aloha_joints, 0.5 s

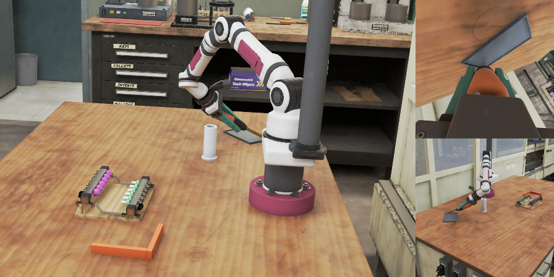R joints 54 60 79 -78 75 -30, 123 -479 61, -65 -37 -66, 4 -89 46, 32. Camera 150 1472 652, 3 -95 -31, -100 -5 5
[0.946, 1.050, 1.378, -1.355, 1.309, -0.521, 0.40]

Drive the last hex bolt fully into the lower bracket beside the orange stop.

[0.954, 1.087, 1.322, -1.341, 1.353, -0.701, 0.00]
